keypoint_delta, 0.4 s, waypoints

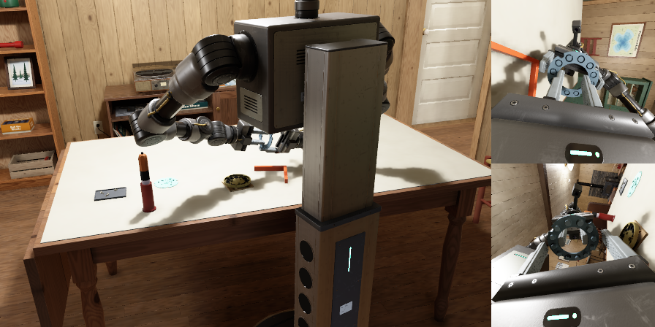R 70 593 1650, -84 -26 -47, -39 90 20, 103. L 51 587 1639, 84 26 48, 34 -93 -9, 33. Base. Camera 1509, -1 39 92, 100 3 0

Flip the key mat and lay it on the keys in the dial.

R537494519478533488509540505 L483491486494553495469551484 B500500500
